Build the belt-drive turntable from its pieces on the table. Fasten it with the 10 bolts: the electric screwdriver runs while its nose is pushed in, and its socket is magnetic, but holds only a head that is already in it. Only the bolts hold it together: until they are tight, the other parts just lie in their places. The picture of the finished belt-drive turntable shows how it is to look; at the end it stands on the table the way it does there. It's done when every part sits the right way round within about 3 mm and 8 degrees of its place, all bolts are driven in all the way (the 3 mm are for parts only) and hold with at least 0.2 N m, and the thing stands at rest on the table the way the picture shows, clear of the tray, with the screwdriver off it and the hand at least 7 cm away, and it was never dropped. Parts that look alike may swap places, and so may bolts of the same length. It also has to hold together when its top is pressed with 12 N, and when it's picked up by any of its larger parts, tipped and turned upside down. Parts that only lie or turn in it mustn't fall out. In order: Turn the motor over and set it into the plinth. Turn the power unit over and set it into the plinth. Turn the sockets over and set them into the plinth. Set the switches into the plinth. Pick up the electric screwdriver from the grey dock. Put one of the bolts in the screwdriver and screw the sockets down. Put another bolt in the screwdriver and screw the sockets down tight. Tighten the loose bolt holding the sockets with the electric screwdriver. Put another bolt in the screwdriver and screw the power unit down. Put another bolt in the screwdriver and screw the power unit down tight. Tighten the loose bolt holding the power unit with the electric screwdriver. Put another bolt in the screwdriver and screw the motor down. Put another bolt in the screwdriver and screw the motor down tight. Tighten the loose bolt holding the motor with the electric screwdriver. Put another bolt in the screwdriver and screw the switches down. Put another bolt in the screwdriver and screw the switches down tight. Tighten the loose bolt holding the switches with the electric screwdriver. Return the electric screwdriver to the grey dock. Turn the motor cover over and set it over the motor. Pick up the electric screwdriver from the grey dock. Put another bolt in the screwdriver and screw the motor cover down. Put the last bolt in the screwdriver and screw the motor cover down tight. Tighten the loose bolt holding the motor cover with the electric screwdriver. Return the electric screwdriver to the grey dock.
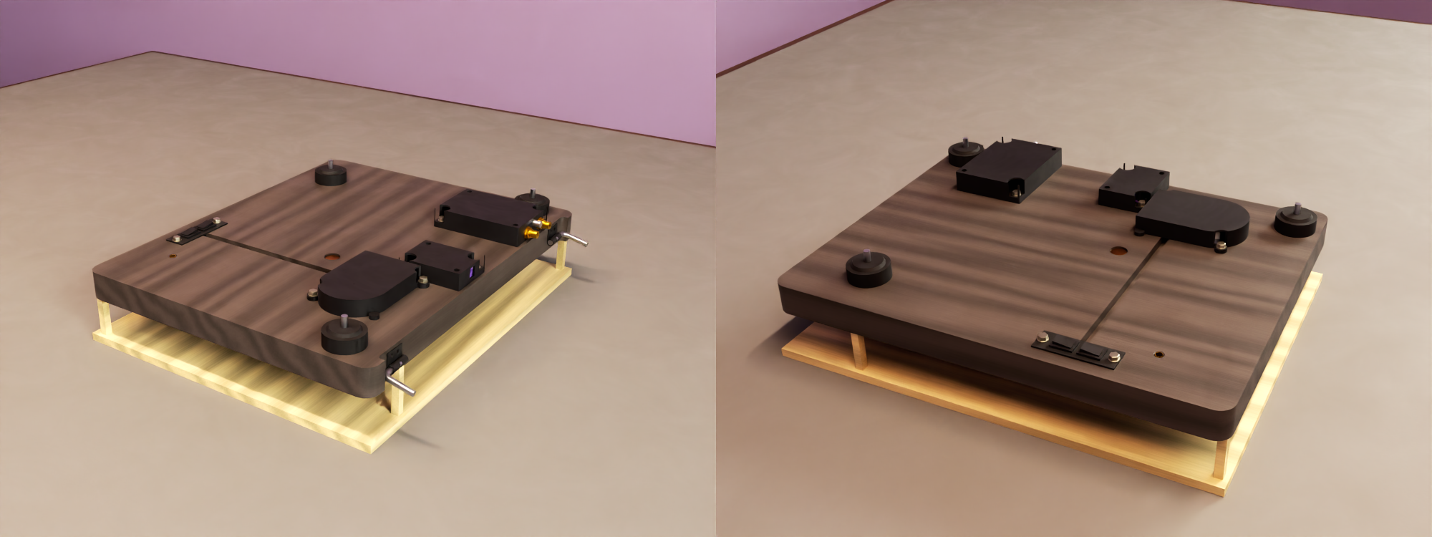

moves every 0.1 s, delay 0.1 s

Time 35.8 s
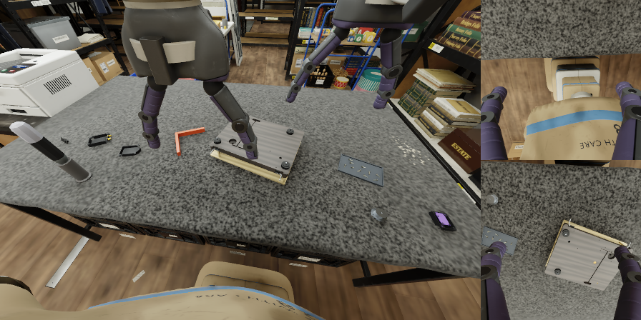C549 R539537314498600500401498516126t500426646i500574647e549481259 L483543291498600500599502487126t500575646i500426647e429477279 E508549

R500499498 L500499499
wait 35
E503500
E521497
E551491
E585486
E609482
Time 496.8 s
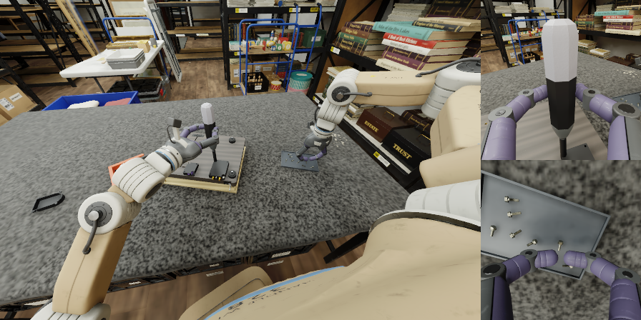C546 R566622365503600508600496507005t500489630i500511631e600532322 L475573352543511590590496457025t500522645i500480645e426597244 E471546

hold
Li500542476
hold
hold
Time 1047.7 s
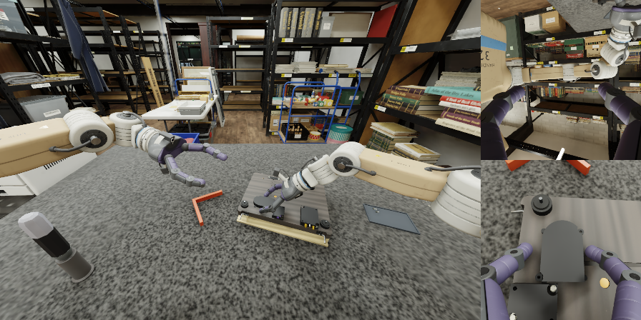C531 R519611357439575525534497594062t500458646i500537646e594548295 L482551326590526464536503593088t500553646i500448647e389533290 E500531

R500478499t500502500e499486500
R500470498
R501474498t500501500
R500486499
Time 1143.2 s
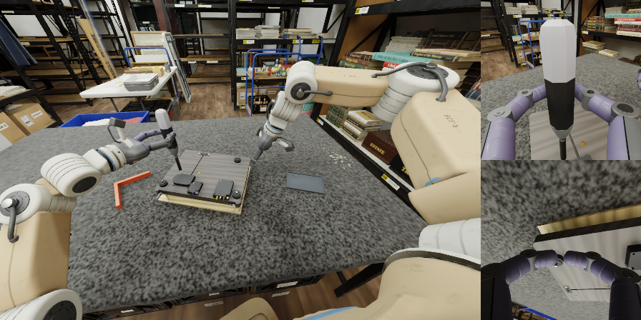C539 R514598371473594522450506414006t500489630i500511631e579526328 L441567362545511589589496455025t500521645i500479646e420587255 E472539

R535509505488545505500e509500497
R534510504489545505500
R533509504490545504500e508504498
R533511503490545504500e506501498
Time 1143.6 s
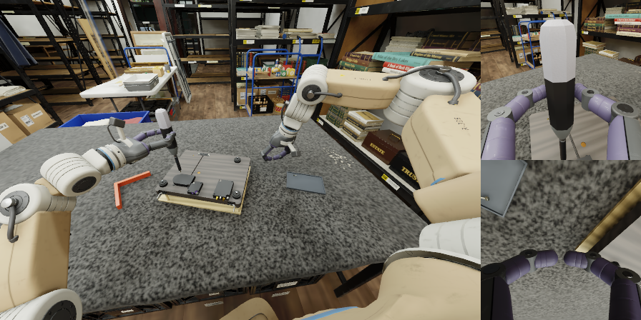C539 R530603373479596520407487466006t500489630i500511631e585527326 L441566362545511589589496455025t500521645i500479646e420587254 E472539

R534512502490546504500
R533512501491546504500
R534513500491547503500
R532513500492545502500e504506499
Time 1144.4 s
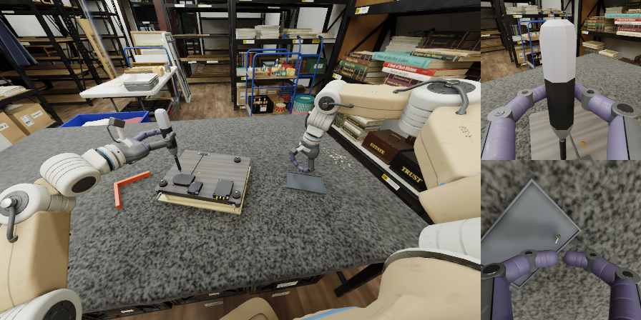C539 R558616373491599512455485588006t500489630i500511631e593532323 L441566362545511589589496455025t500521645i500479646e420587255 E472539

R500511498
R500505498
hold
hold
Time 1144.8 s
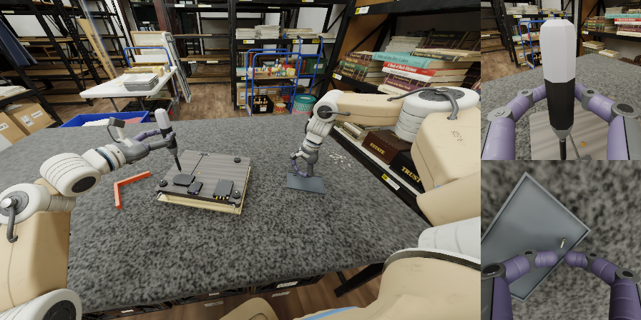C539 R559622373492599511459486590006t500489630i500511631e593535324 L441566362545511589589496455025t500521645i500479646e420587254 E472539

hold
hold
hold
hold
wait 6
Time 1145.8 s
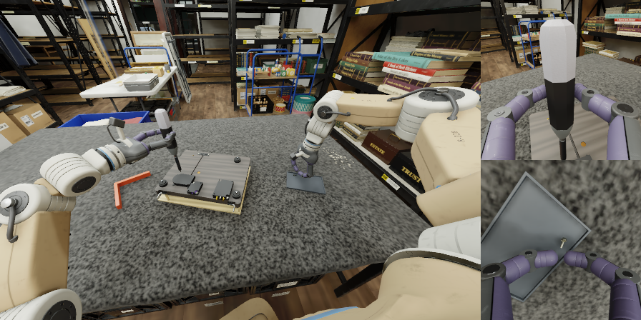C539 R559622373491599512459486590006t500489630i500511631e593535324 L441566362545511589589496455025t500521645i500479646e420587254 E472539

hold
hold
hold
hold
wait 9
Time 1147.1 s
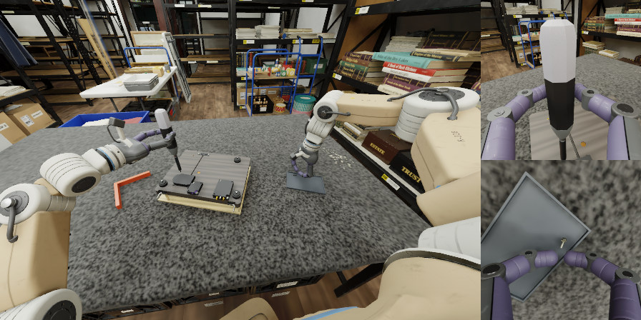C539 R559622373491599512459486590006t500489630i500511631e593535324 L441566362545511589589496455025t500521645i500479646e420587254 E472539

hold
hold
hold
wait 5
L498500498
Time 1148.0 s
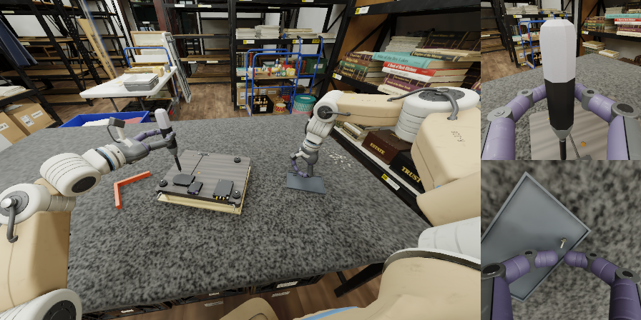C539 R559622373491599512459486590006t500489630i500511631e593535324 L441566362545511589589496455025t500521645i500479646e420587254 E472539

L496503497
L495505496
L496505497
L498503498
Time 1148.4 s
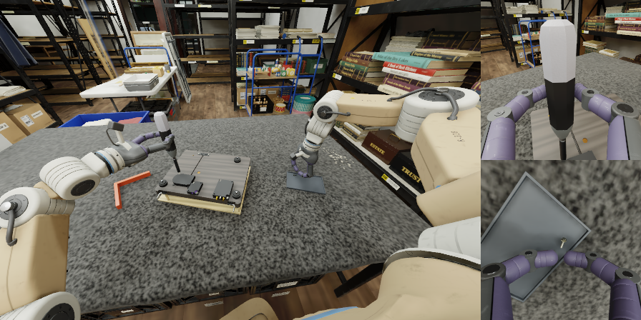C539 R559622373491599512459486590006t500489630i500511631e593535324 L439569361545511589589496455025t500521645i500479646e419588254 E472539

hold
hold
hold
hold
hold
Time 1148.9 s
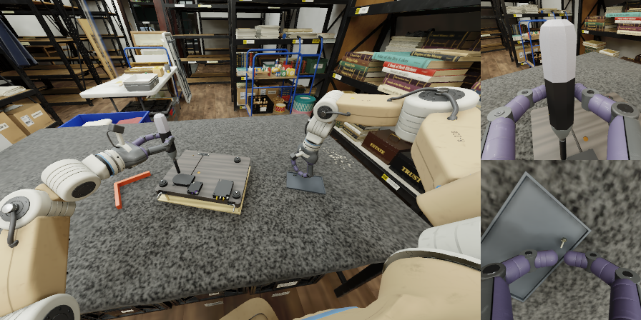C539 R559622373491599512459486590006t500489630i500511631e593535324 L439570361545511589589496455025t500521645i500479646e419588253 E472539

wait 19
L500498498
L500499498
hold
L499499498
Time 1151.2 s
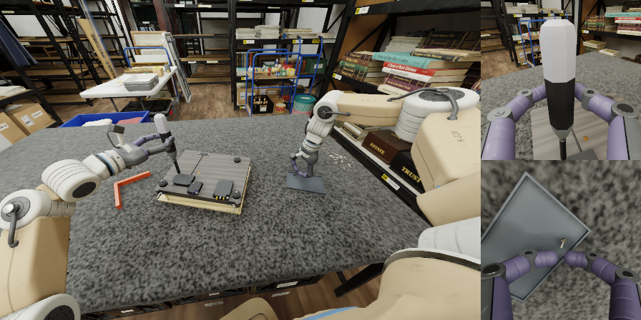C539 R559622373491599512459486590006t500489630i500511631e593535324 L439570361545511589589496455025t500521645i500479646e419588253 E472539

hold
L500499497
hold
L501499498
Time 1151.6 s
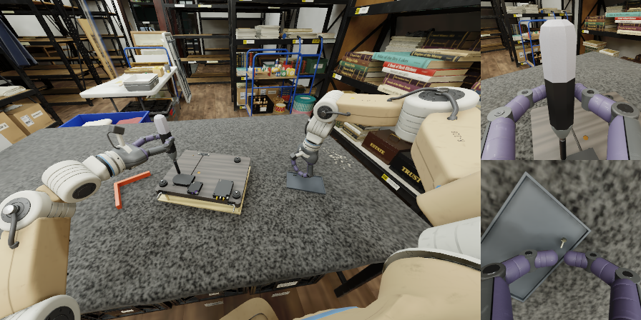C539 R559622373491599512459486590006t500489630i500511631e593535324 L439571361545511589589496455025t500521645i500479646e419589253 E472539

hold
L500499498
L500500498
hold
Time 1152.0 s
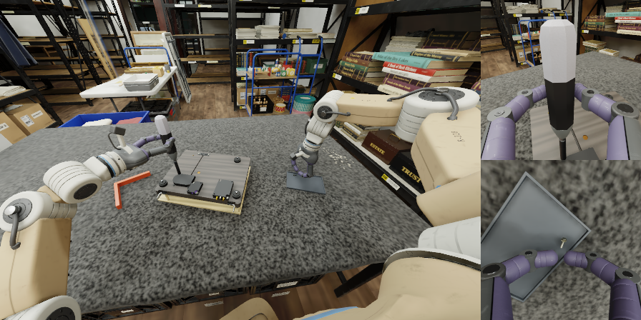C539 R559622373491599512459486590006t500489630i500511631e593535324 L439571361545511589589496455025t500521645i500479646e419589253 E472539

L500499498
L500499498
L500499498
L500500498
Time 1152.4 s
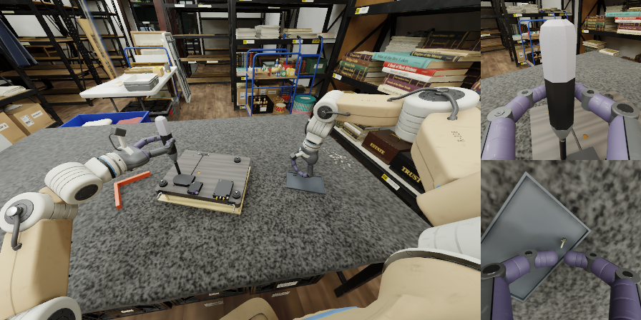C539 R559622373491599512459486590006t500489630i500511631e593535324 L439572361545511589589496455025t500521645i500479646e420589252 E472539

hold
L499498498
hold
hold
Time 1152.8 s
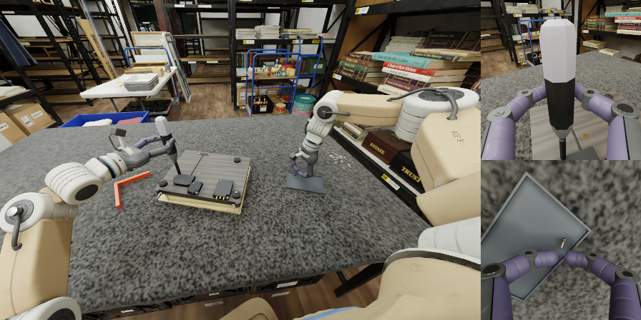C539 R559622373491599512459486590006t500489630i500511631e592535324 L439572361545511589589496455025t500521645i500479646e419589253 E472539

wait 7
Li500543474
hold
hold
hold
L500496499
L500495499
hold
hold
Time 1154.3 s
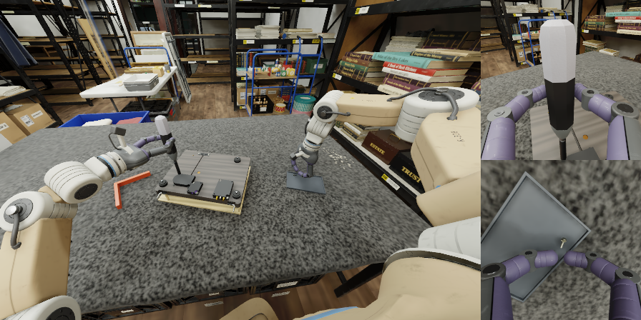C539 R559622373491599512459486590006t500489630i500511631e593535324 L439571361545511589589496455025t500521645i500479646e419589253 E472539

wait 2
L500498498
L500499498
L499499498
L499499498
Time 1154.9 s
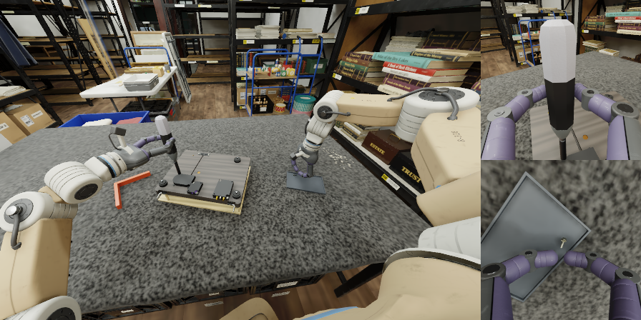C539 R559622373491599512459486590006t500489630i500511631e593535324 L439571361545511589589496455025t500521645i500479646e420589253 E472539

L499499498
L500499498
L500499498
L500500498
L500498498
hold
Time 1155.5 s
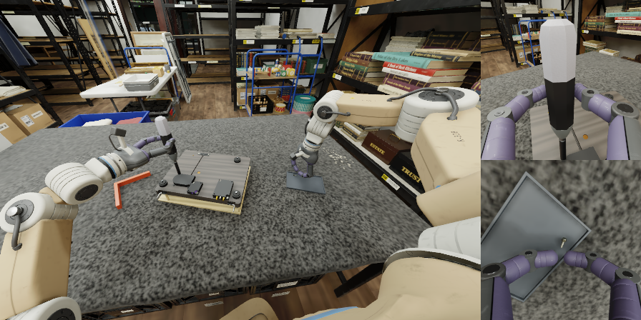C539 R559622373491599512459486590006t500489630i500511631e593535324 L439572361545511589589496455025t500521645i500479646e419589253 E472539

L499498499
hold
hold
L500498498
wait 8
L500497498
L500496498
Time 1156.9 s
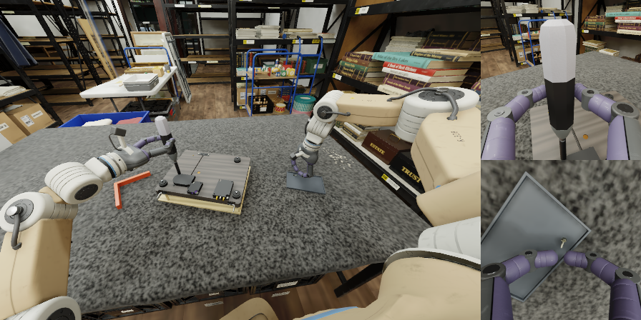C539 R559622373491599512459486590006t500489630i500511631e593535324 L439572361545511589589496455025t500521645i500479646e419589253 E472539

hold
L500496499
hold
hold
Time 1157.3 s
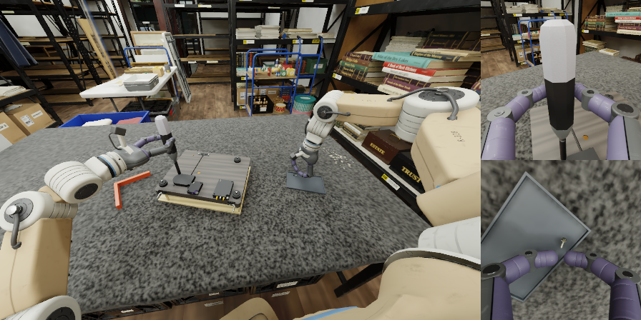C539 R559622373491599512459486590006t500489630i500511631e593535324 L439571361545511589589496455025t500521645i500479646e419589253 E472539

hold
L500498498
L500499498t500470485
hold
L499499498
hold
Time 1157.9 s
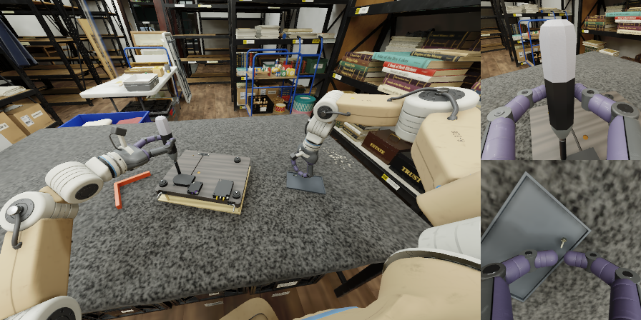C539 R559622373491599512459486590006t500489630i500511631e593535324 L439572361545511589589496455025t500521645i500479646e420589253 E472539

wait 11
L500499498
L500501498
L500502498
L500504498
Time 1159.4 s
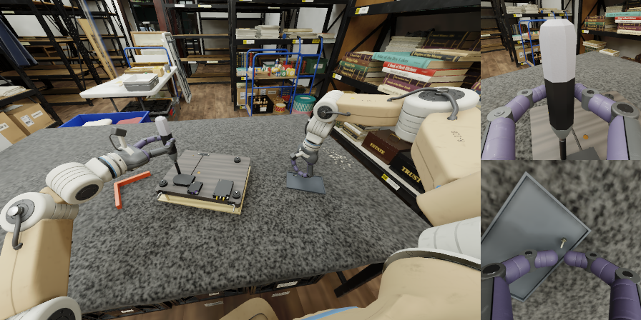C539 R559622373491599512459486590006t500489630i500511631e593535324 L439572361545510589589496455025t500521645i500479646e419589252 E472539

hold
hold
hold
hold
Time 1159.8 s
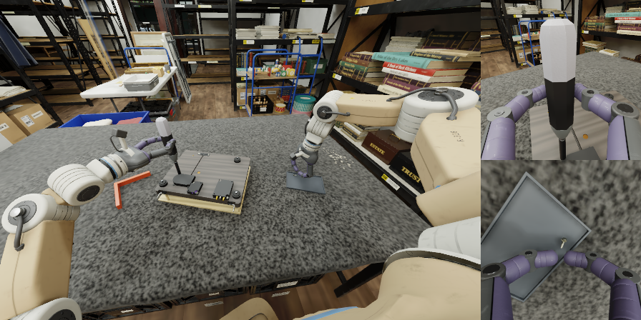C539 R559622373491599512459486590006t500489630i500511631e592535324 L439573362545510589589496455025t500521645i500479646e420590252 E472539

L500502499
hold
hold
L499502498
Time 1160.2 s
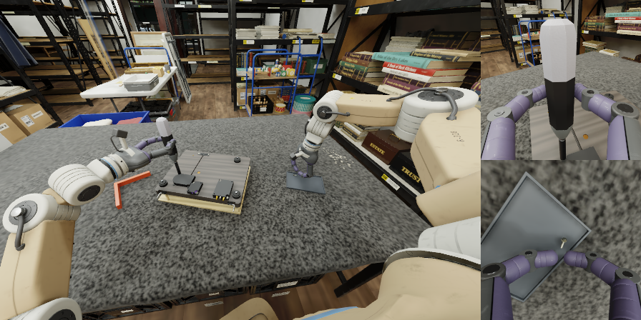C539 R559622373491599512459486590006t500489630i500511631e592535324 L439573362545510589589496455025t500521645i500479646e420590252 E472539

hold
hold
hold
hold
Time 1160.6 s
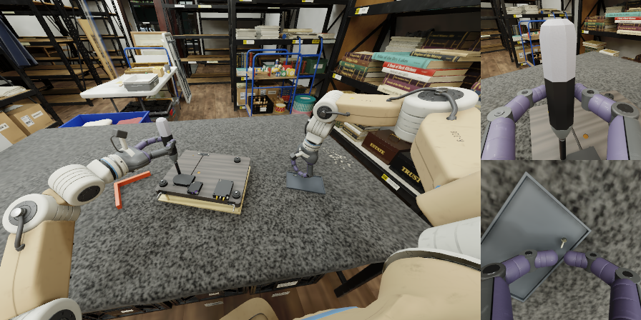C539 R559622373491599512459486590006t500489630i500511631e592535324 L439573362545510589589496455025t500521645i500479646e420590252 E472539

hold
hold
hold
hold
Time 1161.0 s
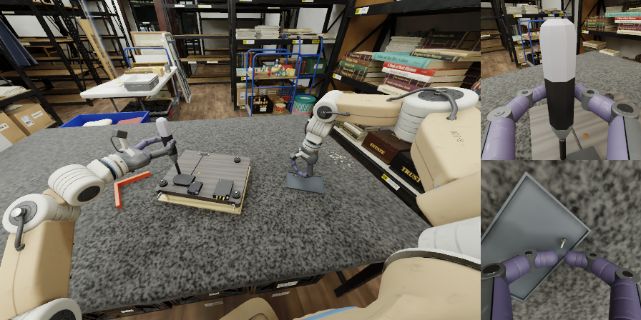C539 R559622373491599512459486590006t500489630i500511631e592535324 L439573362545510589589496455025t500521645i500479646e420590252 E472539

hold
hold
hold
hold
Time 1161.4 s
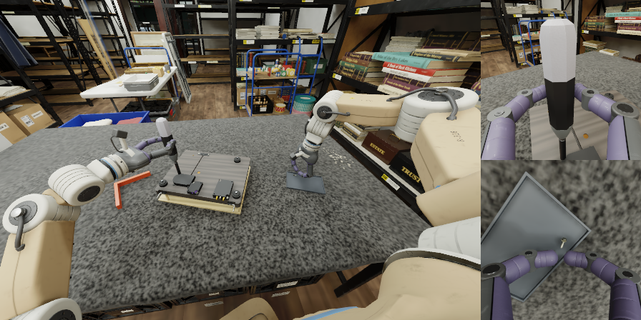C539 R559622373491599512459486590006t500489630i500511631e592535324 L439573362545510589589496455025t500521645i500479646e420590252 E472539

hold
hold
hold
hold
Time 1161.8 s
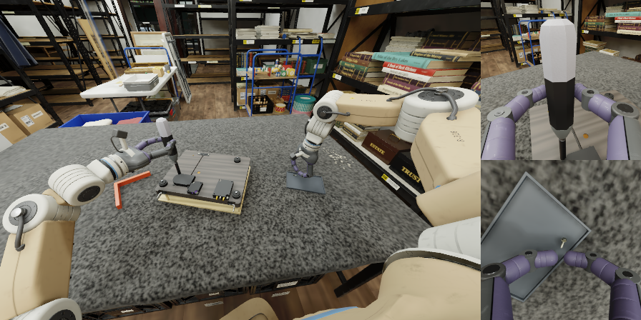C539 R559622373491599512459486590006t500489630i500511631e592535324 L439573362545510589589496455025t500521645i500479646e420590252 E472539

hold
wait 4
L499495498
L499488498
L500480498
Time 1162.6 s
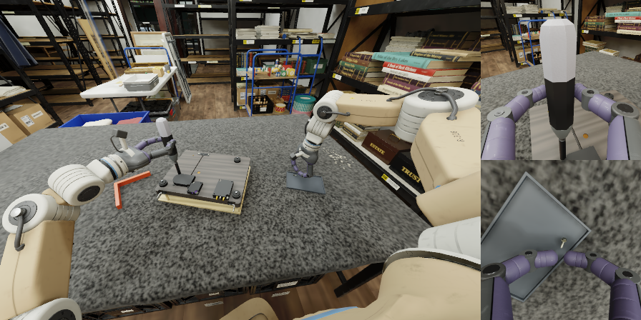C539 R559622373491599512459486590006t500489630i500511631e592535324 L439573361545510589589496455025t500521645i500479646e419590252 E472539

L500474498
L500483498
hold
hold
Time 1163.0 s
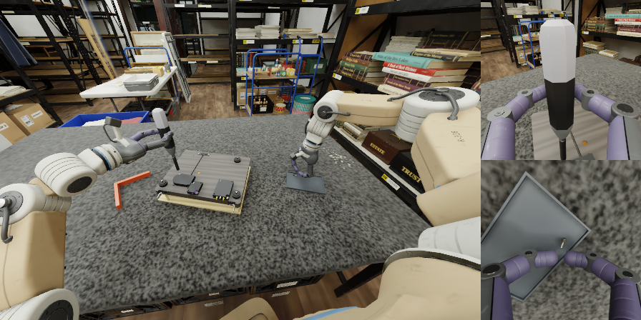C539 R559622373491599512459486590006t500489630i500511631e593535324 L439566361545511589589496455025t500521645i500479646e419586255 E472539

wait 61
Li500543475
hold
hold
hold
hold
hold
hold
hold
R500498498500499500500
R500500499500494500500
R499501500500488500500
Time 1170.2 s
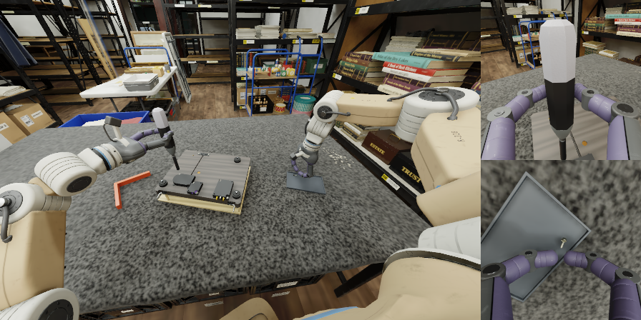C539 R559622373491599511458486590006t500489630i500511631e593535324 L439565361545511589589496455025t500521645i500479646e419586255 E472539

R499503500500482500500
R499504499500480500500
R499505499501485500500
R499506499501492500500
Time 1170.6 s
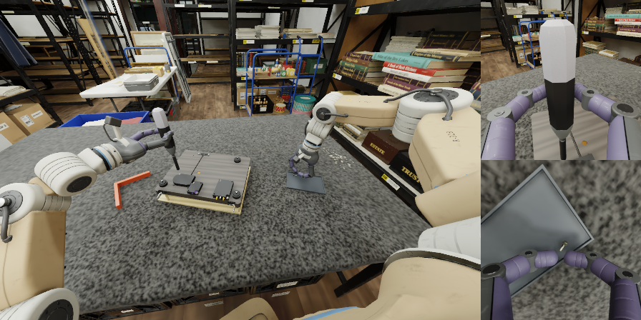C539 R559624373489599509438486577006t500489630i500511631e591536325 L439565361545511589589496455025t500521645i500479646e419586255 E472539

R500505498
R500502499
R500500499
hold
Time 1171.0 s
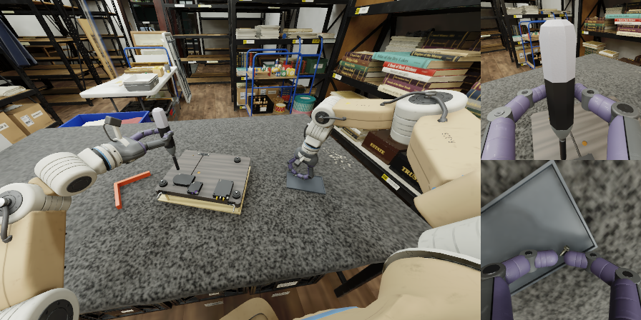C539 R559627373488599508432486572006t500489630i500511631e591537325 L439565361545511589589496455025t500521645i500479646e419586255 E472539

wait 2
Rt500499501
hold
Rt500504501i500495500
hold
Rt500504501i500495500
Rt500501500i500499500
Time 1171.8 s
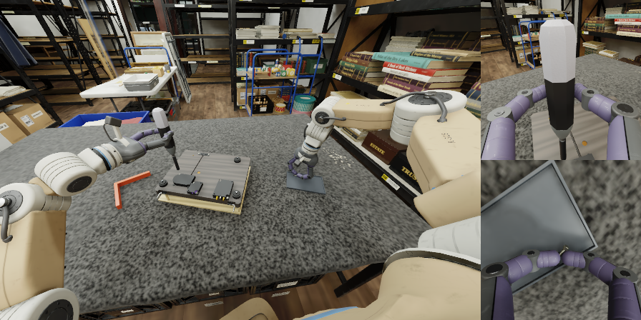C539 R559627373488599509433486573000t500492630i500508631e591537325 L439565361545511589589496455025t500521645i500479646e419586255 E472539

Rt500501499i500497498
Ri500496497
Rt500502499
Ri500496498
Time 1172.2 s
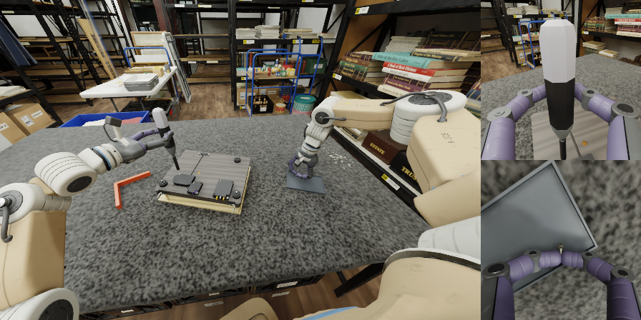C539 R559627373488599509433486573000t500493629i500506630e591537325 L439565361545511589589496455025t500521645i500479646e419586255 E472539

hold
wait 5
R500497498
R500494498
R498493497499500500500
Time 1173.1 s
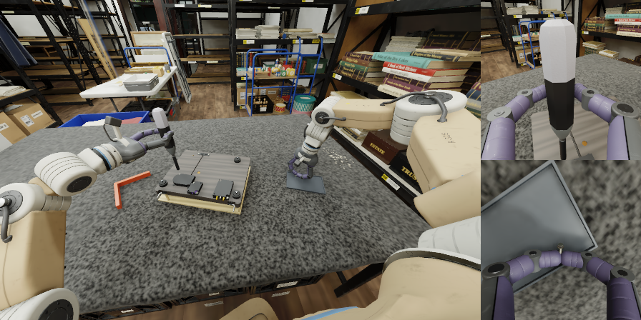C539 R559627373488599508433486573000t500493630i500506630e591537325 L439565361545511589589496455025t500521645i500479646e419586255 E472539

R497494495496500499500
R496496494494499499500
R495498493493499499500
R495499493493500499500
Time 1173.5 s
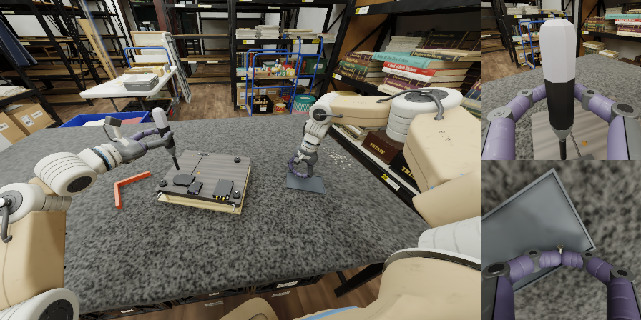C539 R558625372489599503432490573000t500493630i500506630e588536326 L439565361545511589589496455025t500521645i500479646e419586255 E472539

R496501495495500499500
R498503496
R500503497 L500497498
R500501498
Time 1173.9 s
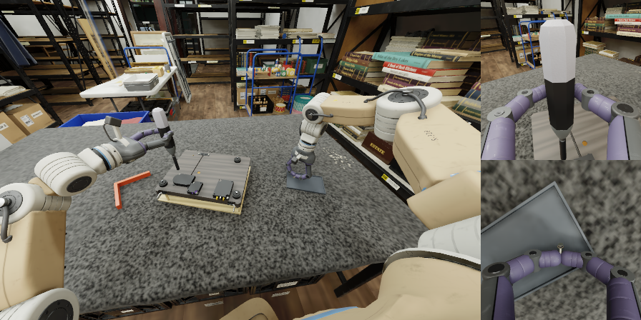C539 R557626370490599496432496573000t500493630i500506630e583536328 L439565361545511589589496455025t500521645i500479646e419586255 E472539

R500499498
hold
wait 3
Rt500501499i500498499
Ri500499500
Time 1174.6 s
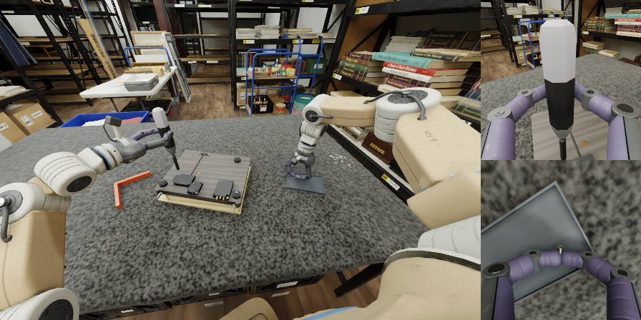C539 R557627370490599496432496573000t500493630i500506630e583537328 L439565361545511589589496455025t500521645i500479646e419586255 E472539

Rt500499500i500501500
Rt500496500i500504500
hold
Ri500504500
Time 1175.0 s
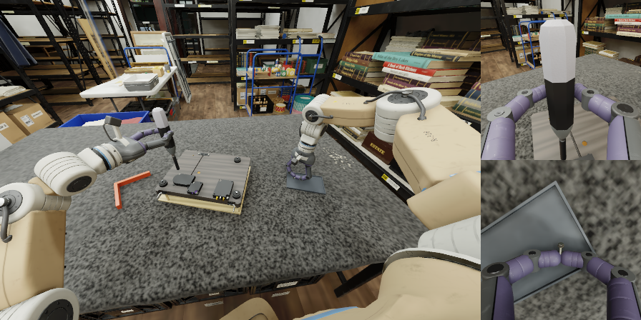C539 R557627370490599496432496573000t500491630i500507630e583537328 L439565361545511589589496455025t500521645i500479646e419586255 E472539

Ri500502500
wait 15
R500499498
hold
R500499498t500505500i500495500
R500500498
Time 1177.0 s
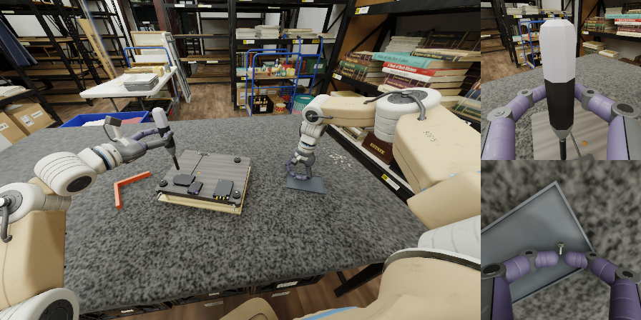C539 R557627370490599496432496573005t500489629i500511630e583537328 L439565361545511589589496455025t500521645i500479646e419586255 E472539

Rt500504501
Rt500499500i500500501
Rt500501499i500497498
hold
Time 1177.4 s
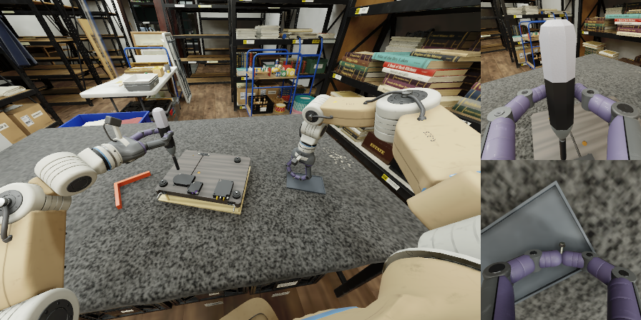C539 R557627370490599496432496573000t500493629i500507630e583537329 L439565361545511589589496455025t500521645i500479646e419586255 E472539

Ri500497499
R500498498
hold
R500499498
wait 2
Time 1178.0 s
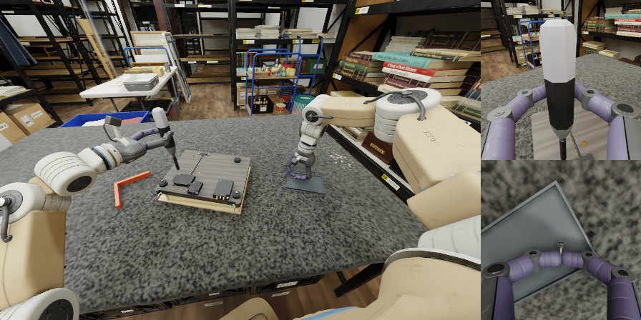C539 R557627370490599496432496573000t500493629i500506630e584537328 L439565361545511589589496455025t500521645i500479646e419586255 E472539

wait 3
Re498518502
hold
R500496497t500501500i500497499
R499491498
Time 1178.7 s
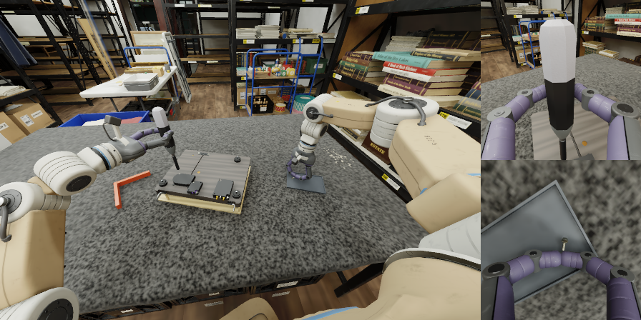C539 R557627370490599496432496573000t500493629i500505629e584541328 L439565361545511589589496455025t500521645i500479646e419586255 E472539

R499486498e495490501
R500484498t500502499
R500489498
hold
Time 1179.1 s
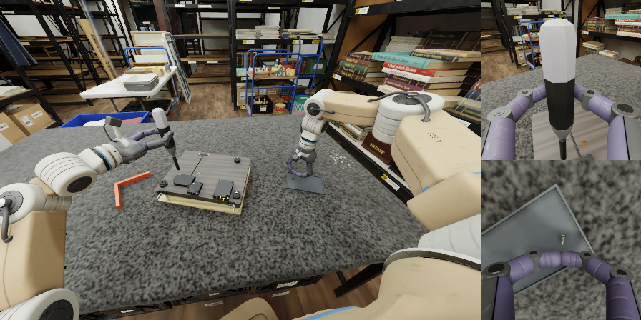C539 R557623370490599496432496573000t500493629i500505630e584538328 L439566361545511589589496455025t500521645i500479646e419586255 E472539

hold
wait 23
Rt500499500i500500499
Rt500497500i500504500
Rt500495501i500506501
